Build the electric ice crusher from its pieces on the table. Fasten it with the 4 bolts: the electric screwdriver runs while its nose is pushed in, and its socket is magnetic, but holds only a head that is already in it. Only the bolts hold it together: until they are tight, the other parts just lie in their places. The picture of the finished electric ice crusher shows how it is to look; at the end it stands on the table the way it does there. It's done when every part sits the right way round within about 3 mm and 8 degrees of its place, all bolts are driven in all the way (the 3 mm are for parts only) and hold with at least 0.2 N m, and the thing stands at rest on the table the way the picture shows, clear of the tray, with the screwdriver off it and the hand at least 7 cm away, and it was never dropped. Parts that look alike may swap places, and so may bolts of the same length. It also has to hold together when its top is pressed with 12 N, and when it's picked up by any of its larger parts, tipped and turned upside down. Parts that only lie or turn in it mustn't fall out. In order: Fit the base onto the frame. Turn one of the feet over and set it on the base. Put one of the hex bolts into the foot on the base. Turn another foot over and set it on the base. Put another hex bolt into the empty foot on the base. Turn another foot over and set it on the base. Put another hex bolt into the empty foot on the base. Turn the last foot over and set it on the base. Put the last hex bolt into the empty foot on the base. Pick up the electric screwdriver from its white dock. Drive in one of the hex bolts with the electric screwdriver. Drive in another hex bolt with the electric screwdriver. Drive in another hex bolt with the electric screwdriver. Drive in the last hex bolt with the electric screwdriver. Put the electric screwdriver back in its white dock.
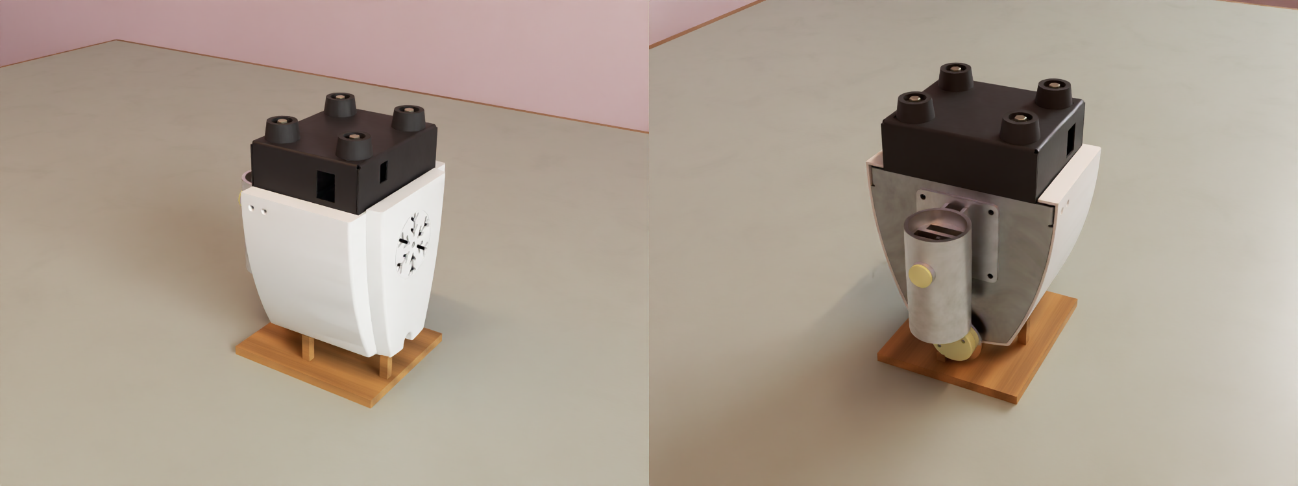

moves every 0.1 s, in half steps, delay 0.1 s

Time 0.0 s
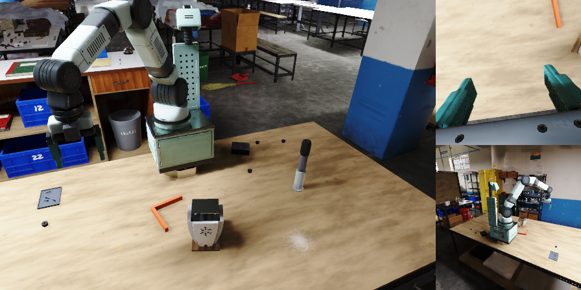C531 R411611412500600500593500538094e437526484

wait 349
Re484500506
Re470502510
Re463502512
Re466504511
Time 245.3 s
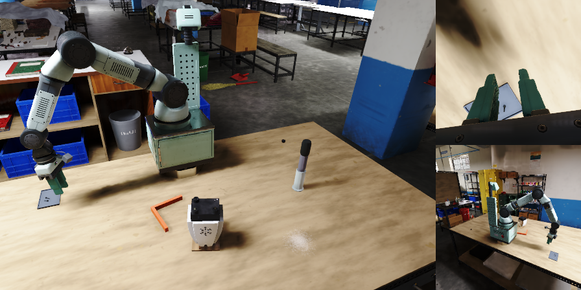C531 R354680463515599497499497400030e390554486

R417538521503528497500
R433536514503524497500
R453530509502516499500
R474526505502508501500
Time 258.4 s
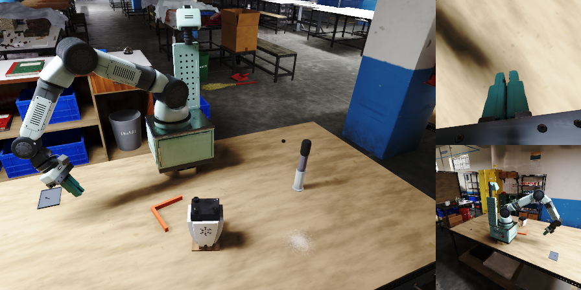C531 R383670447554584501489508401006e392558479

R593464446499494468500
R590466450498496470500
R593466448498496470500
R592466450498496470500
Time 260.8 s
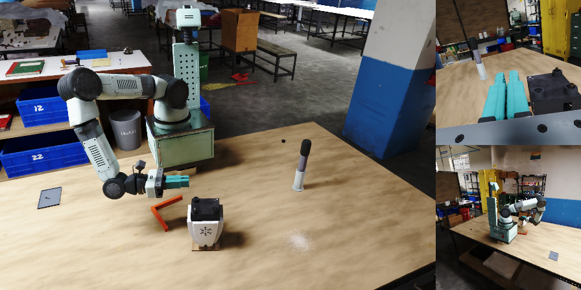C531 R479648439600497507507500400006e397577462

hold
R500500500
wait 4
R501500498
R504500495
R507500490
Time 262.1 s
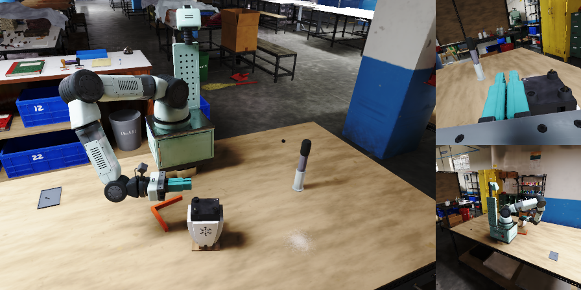C531 R481649436600497507507500400006e399578461

R516504475
R515506477
R511508483
R508508488
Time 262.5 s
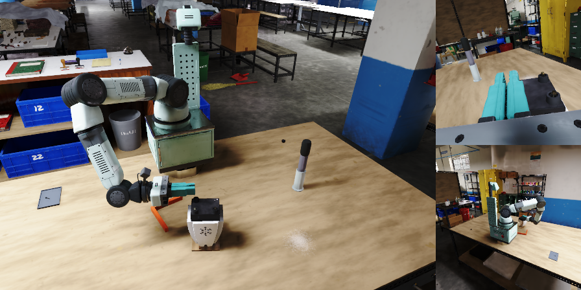C531 R485650431600497507507500400006e401580458

R506510493
R504508495
R501506498
R500504500
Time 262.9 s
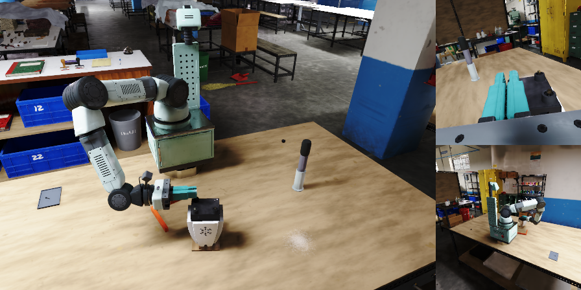C531 R486651429600497507507500400006e402582456

R500502500
hold
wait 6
R500502500
hold
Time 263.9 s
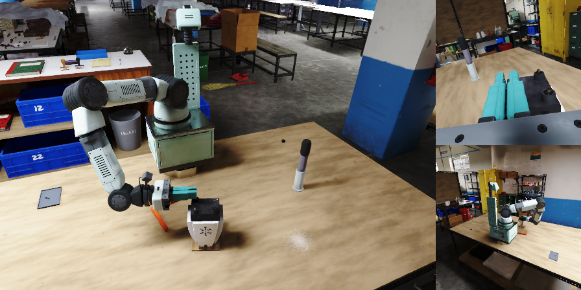C531 R486652429600497507507500400006e402582456

R500502500
R500502500
hold
hold
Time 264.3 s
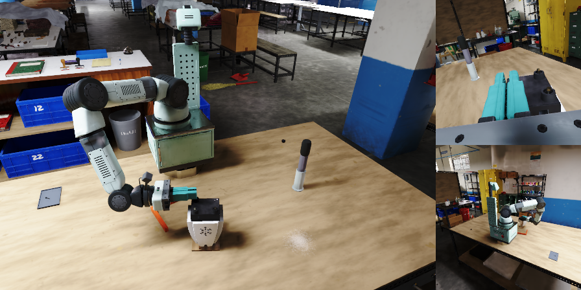C531 R486652429600497507507500400006e402583456

R499502502
hold
R498502499
R499502498
R501502498
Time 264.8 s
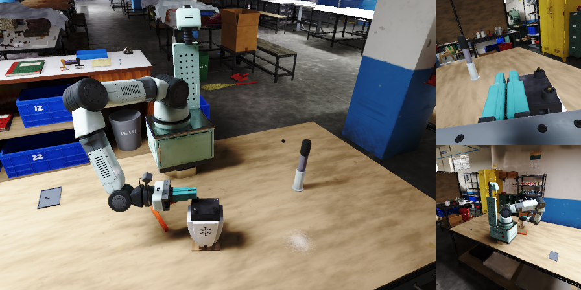C531 R485653429600497507507500400006e402583456

R502502499
hold
R502500501
R501500502
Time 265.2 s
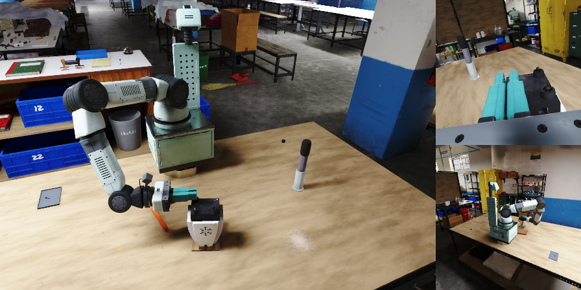C531 R486653429600497507507500400006e402583456

R499502502
R498502499
hold
R498500499
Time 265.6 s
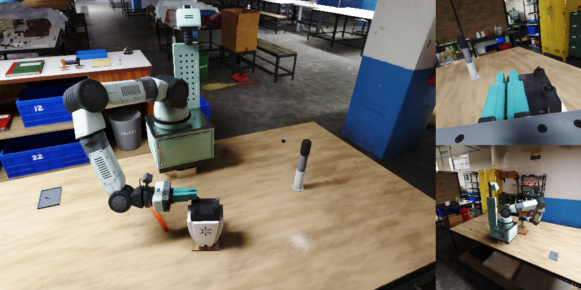C531 R486653429600497507507500400006e402583456

hold
hold
Re520492489
hold
hold
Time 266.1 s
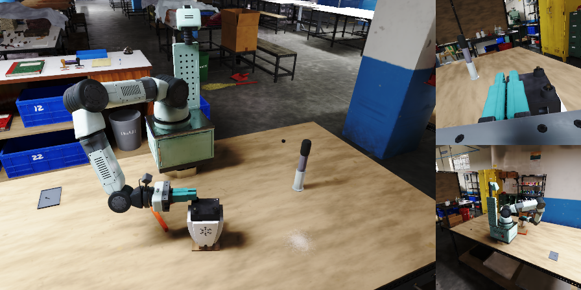C531 R485653429600497507507500400006e404583455

hold
hold
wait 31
R500500500500500500514
hold
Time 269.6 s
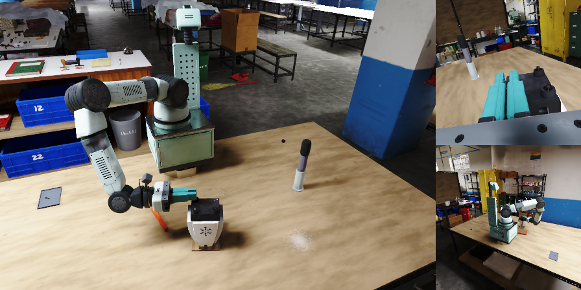C531 R485653429600497507507500400006e405582455

hold
hold
hold
hold
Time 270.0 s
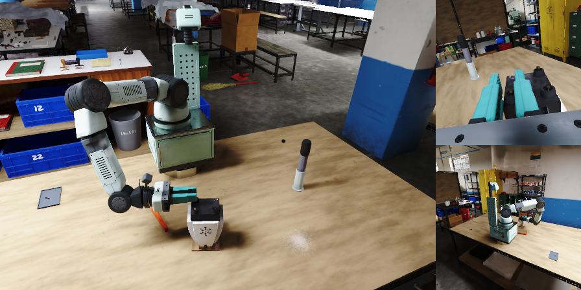C531 R485653429600497507507500400020e405582455

hold
hold
hold
hold
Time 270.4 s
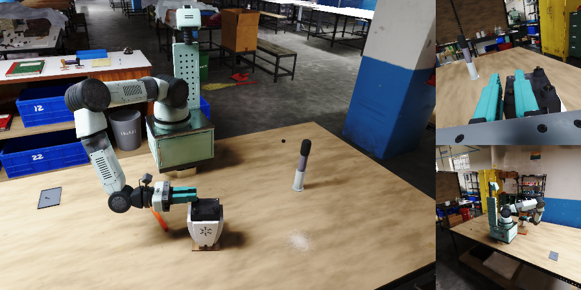C531 R485653429600497507507500400020e405582455

hold
hold
hold
hold
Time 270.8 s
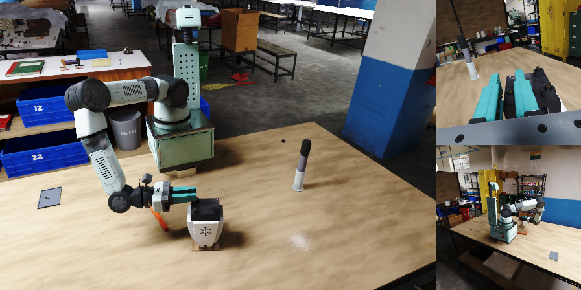C531 R485653429600497507507500400020e405582455

hold
hold
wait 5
R500498500
R502488501
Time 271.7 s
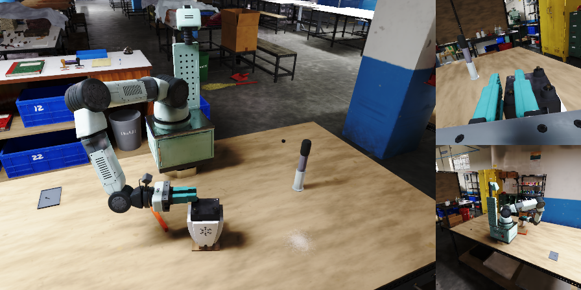C531 R485653429600497507507500400020e405582455

R506474502500500500516
R517454507
R533440516499498504500
R562446529496494513500
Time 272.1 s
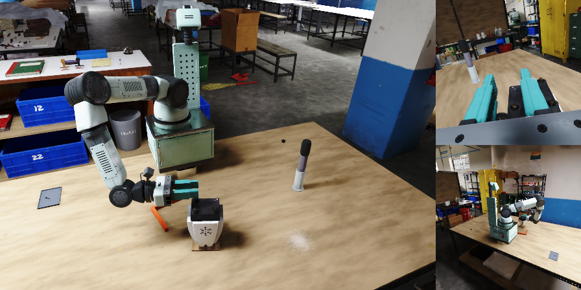C531 R488646430600497507507500400036e405578456

R584464540491492524500
R596484547488488532500
R596500549487484538500
R599510554486482540500
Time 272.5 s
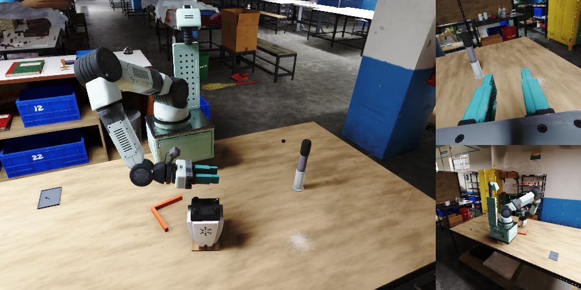C531 R505640438598516513514496401036e416561457

R596516558484480539500
R588520562487478536500
R586520567489476536500
R581520570491476537500
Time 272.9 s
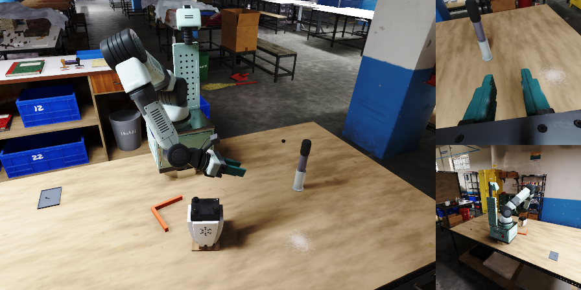C531 R525644451587543525531492405036e436549458

R580520576492474535500
R570522579492472533500
R566522586495470532500
R559522590495470530500
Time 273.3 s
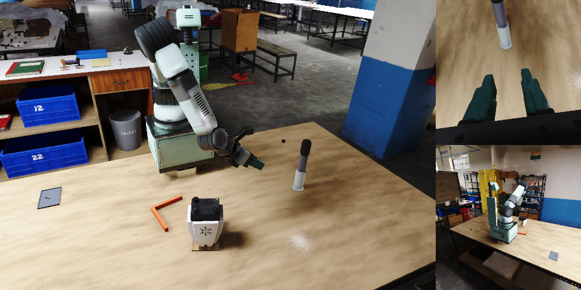C531 R541648467567564537550497414036e459542462

R555522596498470529500
R552522599498470527500
R546522599501470525500
R541522600501468523500
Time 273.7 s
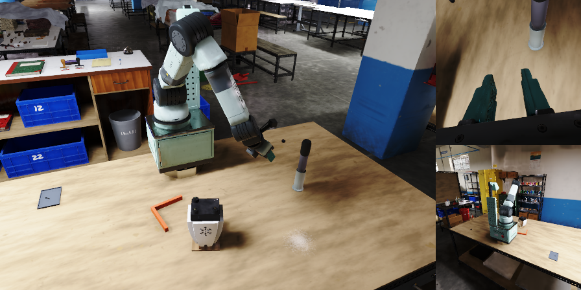C531 R552653487544576548567508426036e482539471

R536522603503468520500
R534520602502472515500
R534518604503474511500
R537518607504472507500
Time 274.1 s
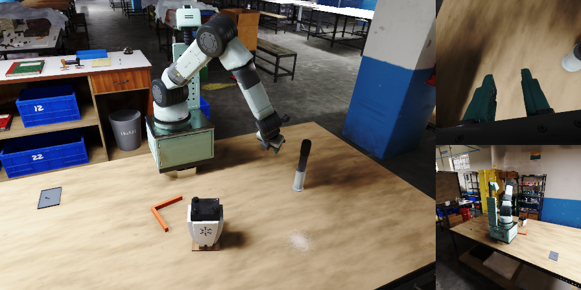C531 R560657508521580556580519443036e501542481

R536518603503474505500
R538518605503474503500
R541518602502476499500
R541518600504478495500
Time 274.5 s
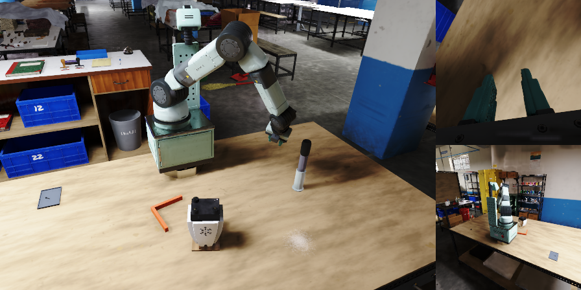C531 R568661530507579561589523460036e514548490

R541518600504480493500
R544518599502480492500
R546522597501480490500
R548526600501480488500
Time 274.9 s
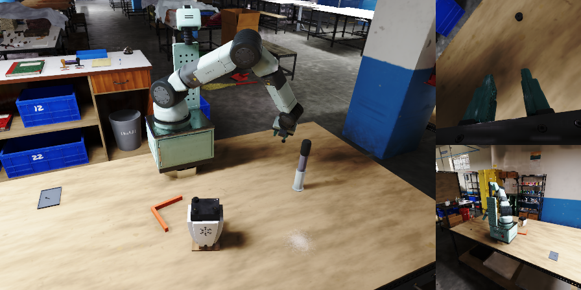C531 R577665551501578563595519474036e525555499

R546532599501480488500
R544540597501480488500
R541548585502482486500
R537560580502482486500
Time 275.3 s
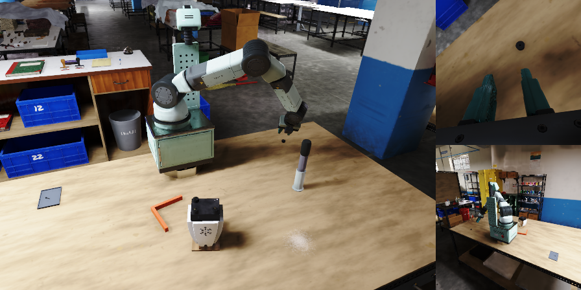C531 R587672571498577564599512489036e535566511

R530566567500482485500
R523564555501484488500
R517554541501488490500
R509538526500494494500
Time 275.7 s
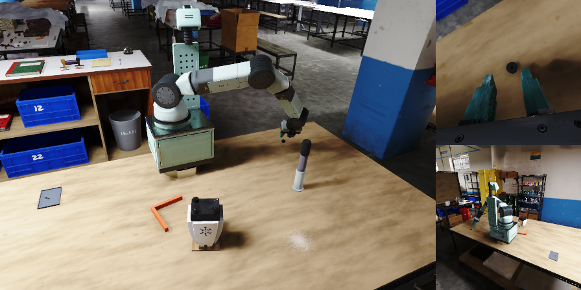C531 R593685584497577564600503501036e542581520

R503528518499498496500
R502514509501500498500
R501506504
hold
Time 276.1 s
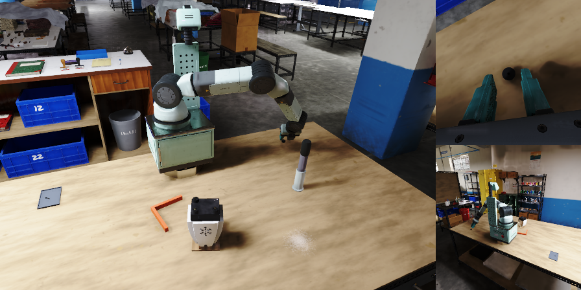C531 R593690588497577564600500504036e544587523

hold
R500500500
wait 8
R499502502
R499504504
R500508506
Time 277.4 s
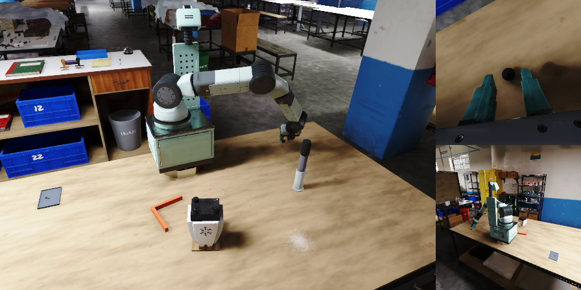C531 R593691588498577564600500503036e544588523

R501512511
R500516515
R498518514
R499516512
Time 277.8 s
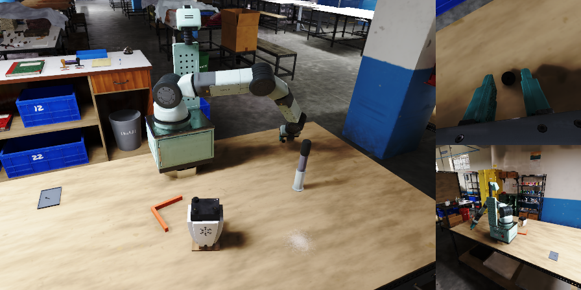C531 R593693590498577564600500503036e544590525

R499514512
R499510510
R500508506
R501504502
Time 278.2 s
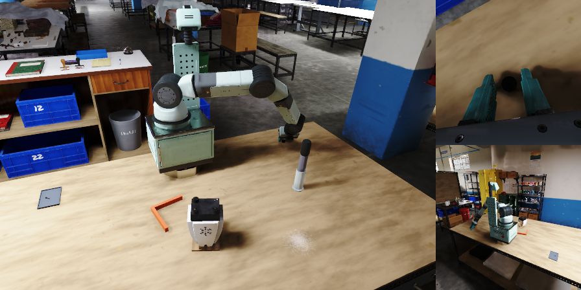C531 R593696592497577564600500503036e545593527

R499502502
R500502500500500500497
R500500500500500500509
R500500500
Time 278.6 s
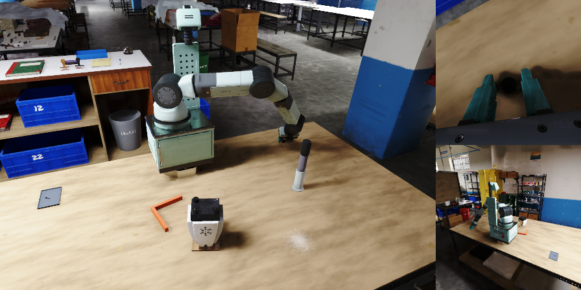C531 R593697593498577564600500503033e545593527

R500500500500500500497
hold
hold
hold
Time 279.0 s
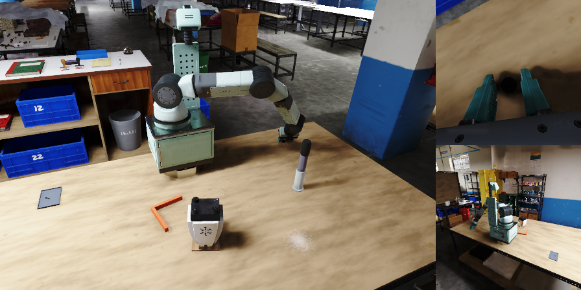C531 R593697593497577564600500503030e545593527

R500500500500500500497
hold
R500500500500500500497
hold
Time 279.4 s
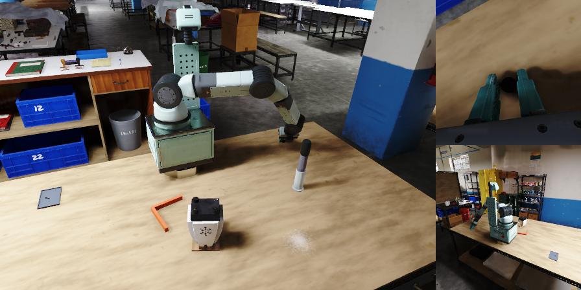C531 R593697593497577564600500503024e545593527

R500500500500500500497
hold
R500500500500500500497
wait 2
R500500500500500500496
R500500500500500500509
hold
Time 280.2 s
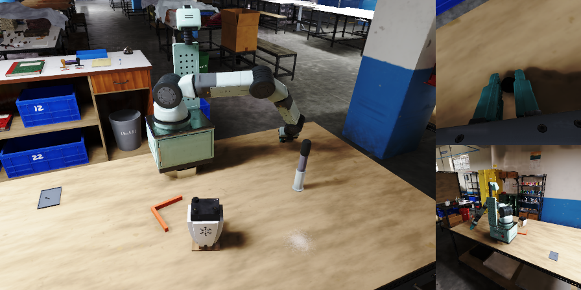C531 R593697593497577564600500503020e545593527

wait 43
R500498500
R498488501
R490474499
R474454496
R455442489496498499500
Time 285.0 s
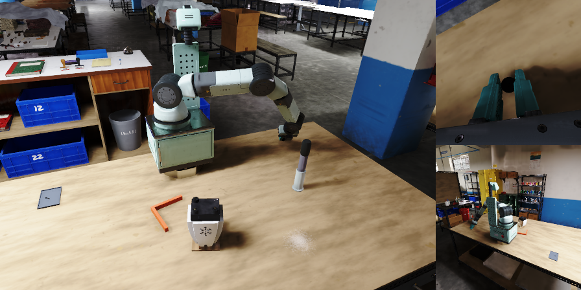C531 R592693593498577564600500503020e544591526

R437440473490496497500
R426448453486496498500
R427458437482496497500
R433466422478494498500
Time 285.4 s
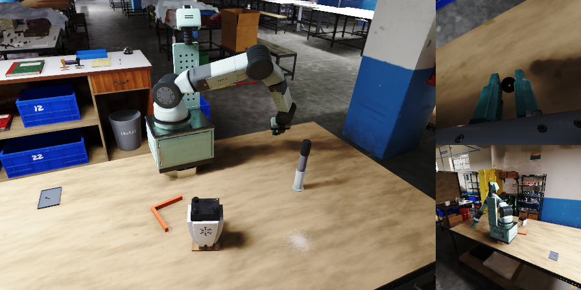C531 R578681586498581559600498505020e540572521

R439476411476492497500
R444480402474492496500
R449484399474494496500
R452486396474494496500
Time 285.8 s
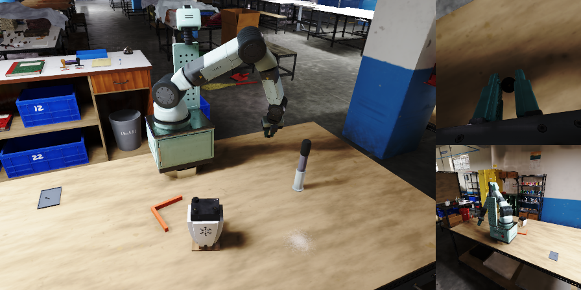C531 R566676567499590544599497510020e531556518

R456488395476492497500
R458490396475492499500
R460490394475492499500
R459490392476492497500
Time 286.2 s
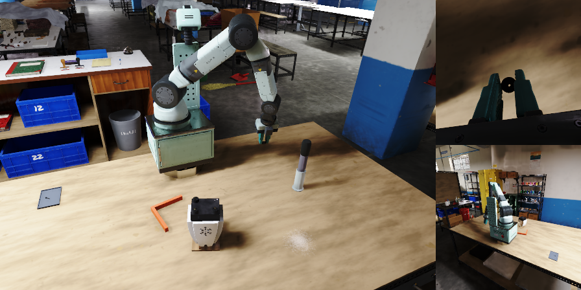C531 R556673546499596528599497516020e523545518

R460490394478492498500
R460490394480494498500
R464490396484494499500
R462490395485492500500
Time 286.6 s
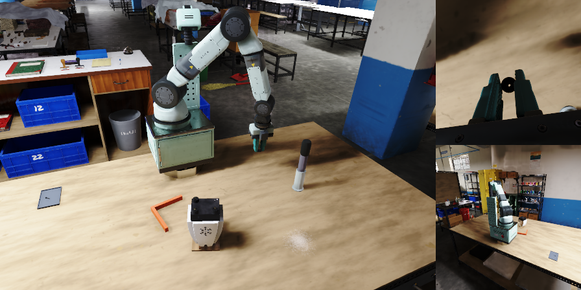C531 R548671524500599513598497521020e517538516

R460490394487492500500
R459490398488492499500
R455488397490494499500
R455488399494494500500
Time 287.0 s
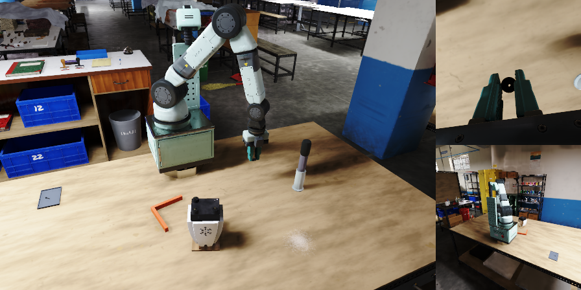C531 R539669502500600505596498527020e511535509

R450488402496492501500
R446488402496492501500
R444488408496494501500
R439488411498494501500
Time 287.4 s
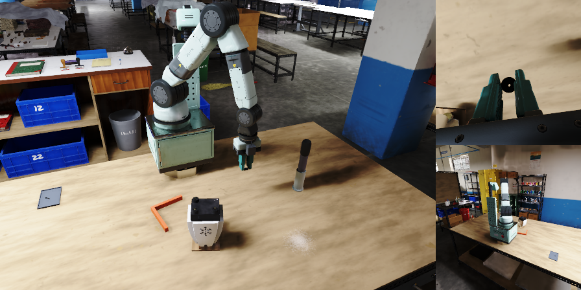C531 R528666482500600502595500532020e503533499

R433488416498492499500
R426486418498492499500
R420488424500492500500
R416488431499494502500e431492459
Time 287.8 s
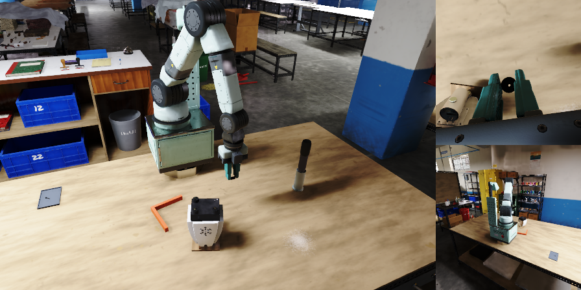C531 R514664464500600501593499537020e491531488

R412488438498494501500
R406488443498492499500
R402490450500492500500
R399490455500494500500
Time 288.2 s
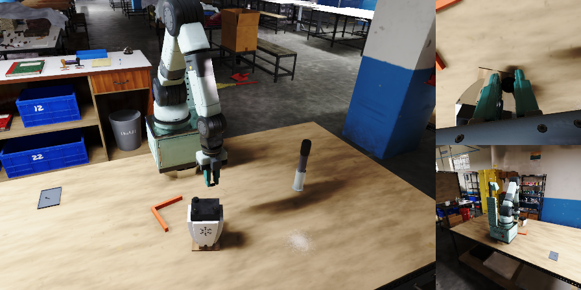C531 R495661451500600500591500542020e476529481

R395494459500494500500
R395502460499492502500
R397518461499492502500
R405534461499494502500
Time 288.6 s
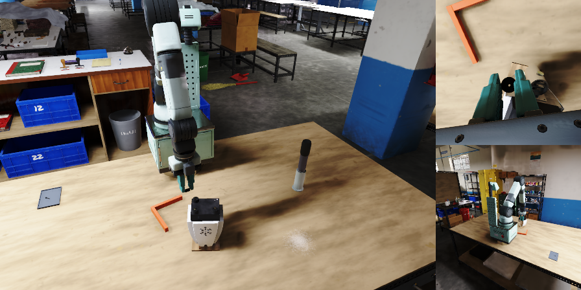C531 R473661443500600500588500547020e461529477

R427558459500494500500
R449578454500492500500
R474590453500492500500
R494590458498494501500
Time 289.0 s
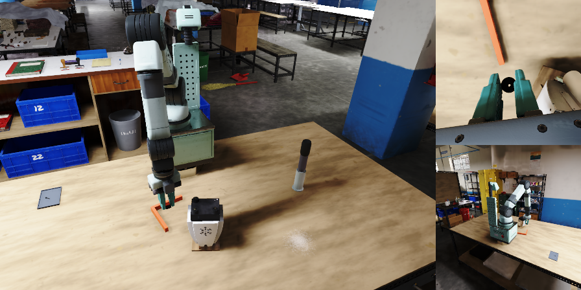C531 R459674434500600501586499551020e451538465

R505578470498494501500
R509564478
R508544486500498500500
R507530492500498500500
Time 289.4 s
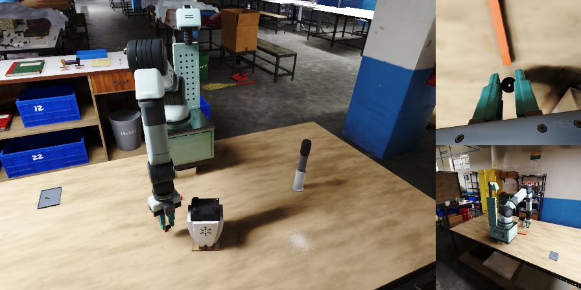C531 R460690428500600500584500554020e453552453

R504516495
hold
R500502500
hold
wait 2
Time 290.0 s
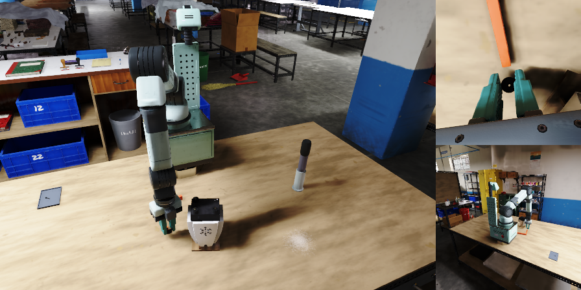C531 R460693427500600500584500555020e454556451

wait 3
R500502500
R499506502
R498508506
R497506510
R495504509
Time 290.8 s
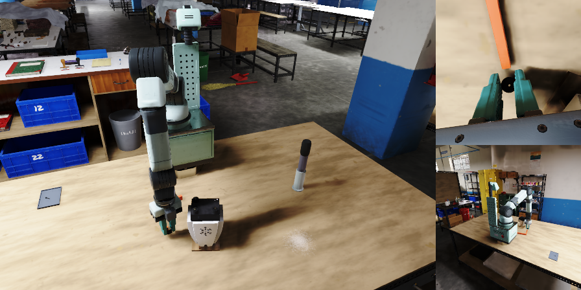C531 R460694428500600500584500555020e454557450

R493504508
R493502510
R493500510
R493496508
